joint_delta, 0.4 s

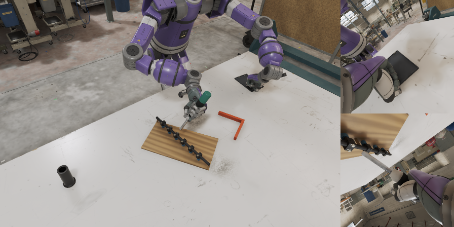R joints 91 55 -80 101 -18 -78 -14, 633 -395 962, 40 -89 21, 88 30 -37, 0, tips 35 64 103, 19 38 68, 6 37 67, -10 35 61. L joints 106 21 -100 56 103 -105 -156, 498 175 761, -2 1 -100, 98 -22 -2, 0, tips 18 -40 104, 19 -55 106, 7 -43 71, -10 -40 63. Torso joints 371. Base. Camera 1149 -800 1596, -61 39 -69, 53 85 1

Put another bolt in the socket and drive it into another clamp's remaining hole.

R501501501502504500500500t499501499i501509489m499508493r499510493 L497520502538499507519500t500502503i500498501m500500503r500500503 B500500500
